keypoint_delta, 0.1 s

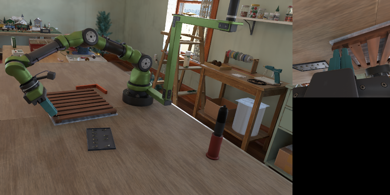R -332 427 858, 50 84 19, -34 0 94, 6. Camera 476, 4 36 93, 99 -11 0

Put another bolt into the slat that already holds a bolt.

R502503502498500506502500495
